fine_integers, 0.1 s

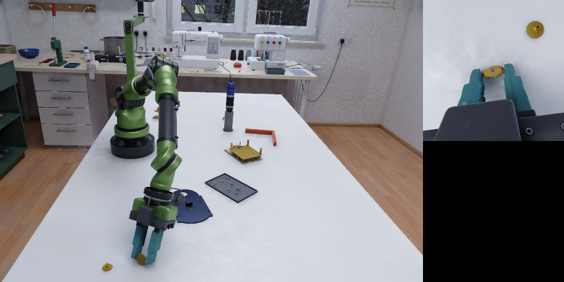R 121 -596 18, -22 -42 -88, -89 45 0, 28. Camera 222 -1189 571, 7 91 -41, 100 -5 4
12142,-59598,1841,14148,-22980,3529,2835

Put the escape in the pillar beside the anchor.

12142,-59598,2191,14149,-22981,3527,2574
